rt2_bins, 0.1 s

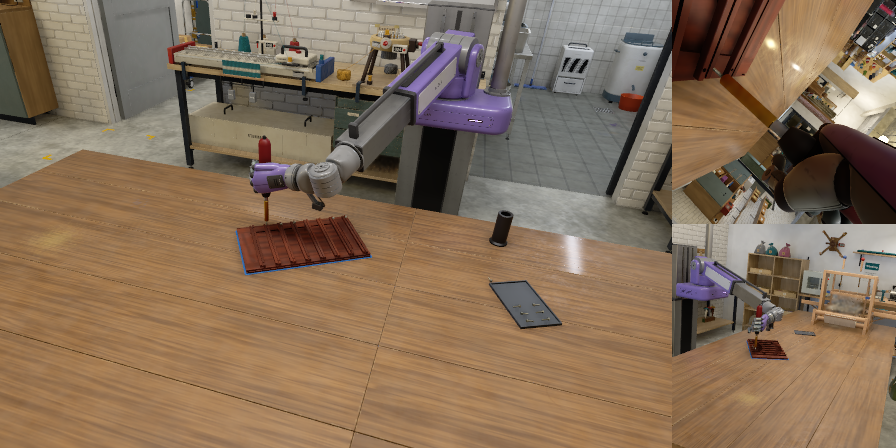R 616 -423 148, -77 -63 -9, 63 -75 -19, 0, tips 36 64 103, 19 32 74, 5 29 74, -8 26 68, -20 28 66. Base. Camera 1623 38 663, -83 -20 -52, -27 96 5

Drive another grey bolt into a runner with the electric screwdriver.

0 127 128 127 127 128 128 255 128 128 128 128 128 128 128 128 128 128 128 128 128 128 128 128 128 128
